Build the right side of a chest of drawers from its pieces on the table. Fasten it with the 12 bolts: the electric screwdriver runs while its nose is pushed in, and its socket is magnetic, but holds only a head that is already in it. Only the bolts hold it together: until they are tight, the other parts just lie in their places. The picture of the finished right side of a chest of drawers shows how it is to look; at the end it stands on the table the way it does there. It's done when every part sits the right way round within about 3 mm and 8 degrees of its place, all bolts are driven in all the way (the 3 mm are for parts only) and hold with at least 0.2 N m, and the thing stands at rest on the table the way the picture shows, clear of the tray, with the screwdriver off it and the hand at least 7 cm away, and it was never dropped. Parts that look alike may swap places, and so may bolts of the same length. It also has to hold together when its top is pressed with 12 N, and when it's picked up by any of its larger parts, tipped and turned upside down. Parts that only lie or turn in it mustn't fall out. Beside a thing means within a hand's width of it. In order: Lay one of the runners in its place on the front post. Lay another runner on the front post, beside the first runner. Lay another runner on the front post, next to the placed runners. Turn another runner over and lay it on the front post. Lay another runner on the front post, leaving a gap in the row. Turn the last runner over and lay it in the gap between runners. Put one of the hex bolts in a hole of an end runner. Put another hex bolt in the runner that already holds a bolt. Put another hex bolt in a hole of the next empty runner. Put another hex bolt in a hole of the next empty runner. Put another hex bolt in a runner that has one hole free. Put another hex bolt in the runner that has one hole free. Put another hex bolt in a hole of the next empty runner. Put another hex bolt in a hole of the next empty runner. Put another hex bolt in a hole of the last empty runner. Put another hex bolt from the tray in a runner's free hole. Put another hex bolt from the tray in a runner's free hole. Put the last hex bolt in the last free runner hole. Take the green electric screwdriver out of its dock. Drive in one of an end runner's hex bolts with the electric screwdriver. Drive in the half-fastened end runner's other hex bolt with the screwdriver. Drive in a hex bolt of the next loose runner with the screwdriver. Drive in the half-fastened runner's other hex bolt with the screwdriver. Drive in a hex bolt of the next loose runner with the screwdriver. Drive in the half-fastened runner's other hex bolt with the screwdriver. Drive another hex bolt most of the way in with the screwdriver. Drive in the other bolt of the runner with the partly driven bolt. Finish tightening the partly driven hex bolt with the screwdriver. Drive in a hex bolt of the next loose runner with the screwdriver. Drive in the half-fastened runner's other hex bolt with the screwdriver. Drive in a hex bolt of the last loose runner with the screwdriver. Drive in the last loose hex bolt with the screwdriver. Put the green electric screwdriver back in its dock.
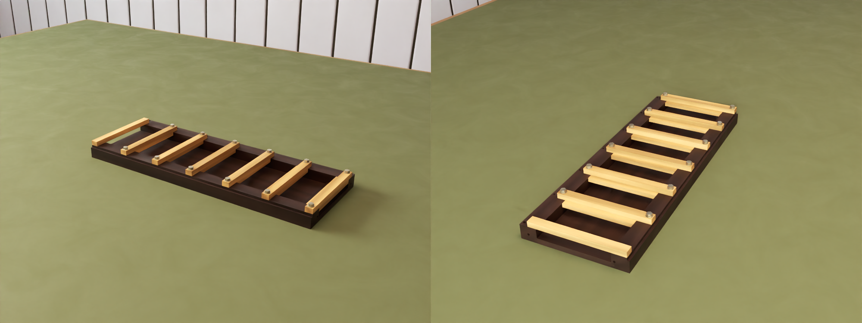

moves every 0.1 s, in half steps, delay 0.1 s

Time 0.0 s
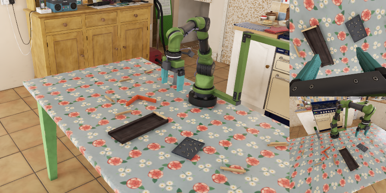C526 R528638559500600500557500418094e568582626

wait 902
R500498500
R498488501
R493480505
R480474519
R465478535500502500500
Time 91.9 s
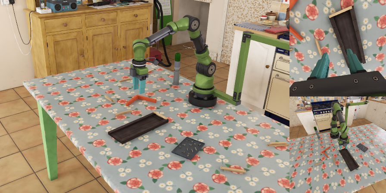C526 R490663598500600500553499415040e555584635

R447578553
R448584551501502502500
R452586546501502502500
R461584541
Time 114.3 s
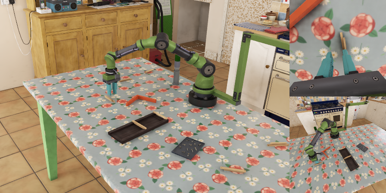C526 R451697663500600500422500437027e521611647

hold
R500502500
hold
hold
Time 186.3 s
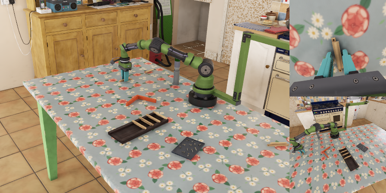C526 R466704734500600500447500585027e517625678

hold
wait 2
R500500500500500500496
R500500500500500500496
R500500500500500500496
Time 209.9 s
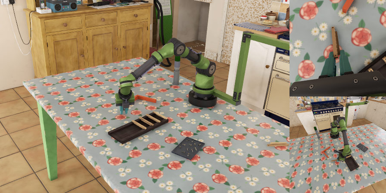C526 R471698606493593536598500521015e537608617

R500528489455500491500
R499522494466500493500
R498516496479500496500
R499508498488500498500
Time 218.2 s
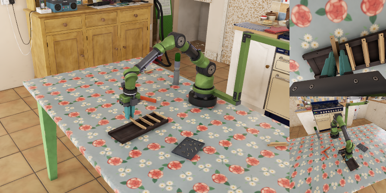C526 R480692579497600504580500560014e538602623

R511534460501486502500
R507528480
R503518492500498500500
R501512497500498500500
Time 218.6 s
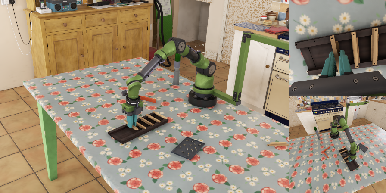C526 R483698572496600504575500566014e537607617

R499508498
hold
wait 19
R500502500
R501506502
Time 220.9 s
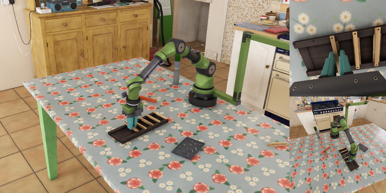C526 R483700572496600504574500567014e537608616

R503508501
R503508501
R502504499499500498500
R501502497
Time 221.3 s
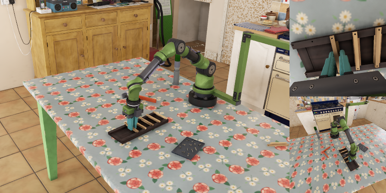C526 R483701572496600504574500567014e537608616

R501502497497500497500
R501504497494500496500
R501506497494500496500
R501508497496500495500
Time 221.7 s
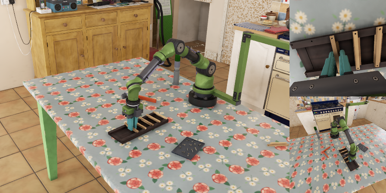C526 R483701571498600502574500567014e536609617

R503508497496500495500
hold
hold
R502504499
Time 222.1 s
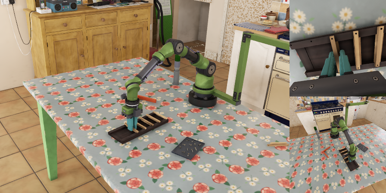C526 R483702571500600500574500567014e535609618

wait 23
R502504499
R502504499498500496500
hold
hold
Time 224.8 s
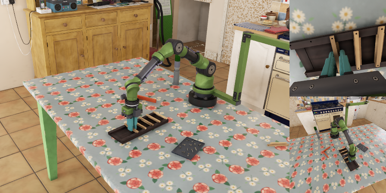C526 R483702571501600499574500567014e534609618

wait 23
R502504499500500500514
R502504499500500500513
hold
hold
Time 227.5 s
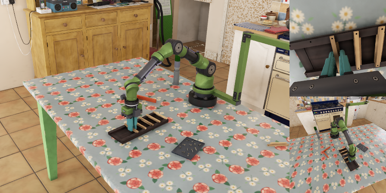C526 R483702571502600499574500567021e534610618

R498500501
hold
hold
hold
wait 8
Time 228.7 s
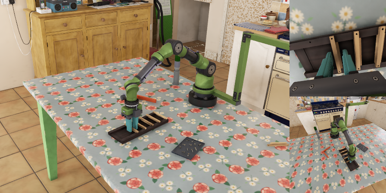C526 R483703571502600499574500567027e534610618

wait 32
R502496499
R503488501
R508476499500498500500
R524460494500496500500
R544448490500494500500
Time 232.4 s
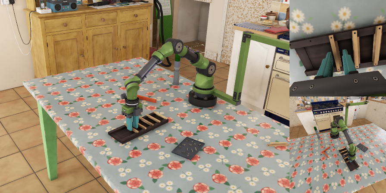C526 R484700571502600499574500567027e535608619

R568446486500490500500
R586452483500486500500
R598460480500486500500
R604466478500486500500
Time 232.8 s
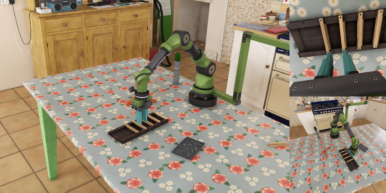C526 R498689568501600498569500572027e544597621

R608472478502484499500
R606478479502484499500
R606480479500484500500
R607482476500484500500
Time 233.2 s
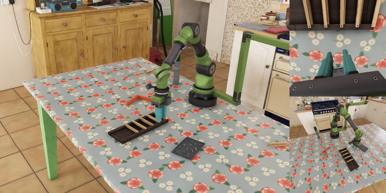C526 R521683564501600499560500580027e556589623

R609486475500484500500
R609488475500484500500
R609490475500484500500
R609494475502484499500
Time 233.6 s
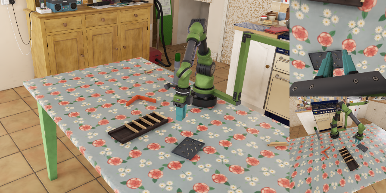C526 R544679559501600499550501586027e566584624

R610494477501484497500
R610496477499484498500
R608498478500484500500
R611500479500484500500
